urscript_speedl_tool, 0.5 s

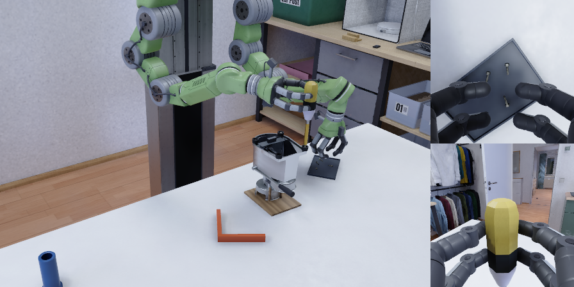R 269 483 1241, 88 6 -47, -48 0 -88, 26, tips 18 -21 146, 18 21 145, -18 21 146, -18 -21 145. L 408 795 1498, -4 100 8, 85 0 52, 24, tips 18 20 131, 18 -20 131, -18 -20 130, -18 20 130. Base. Camera 1597, 1 45 89, 100 -1 0

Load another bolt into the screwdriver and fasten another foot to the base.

speedl(in_tool([0.001, -0.001, -0.004, 0.00, 0.00, 0.00]), a=5) # right
rq_move(232) # right
set_thumb([0.000, 0.000, 0.000]) # right
set_index([0.000, 0.000, 0.000]) # right
set_middle([0.000, 0.000, 0.000]) # right
set_ring([0.000, 0.000, 0.000]) # right
speedl(in_tool([0.000, 0.000, 0.000, 0.00, 0.00, 0.00]), a=5) # left
rq_move(207) # left
set_thumb([0.000, 0.000, 0.000]) # left
set_index([0.000, 0.000, 0.000]) # left
set_middle([0.000, 0.000, 0.000]) # left
set_ring([0.000, 0.000, 0.000]) # left
set_base([0.000, 0.000, 0.000])
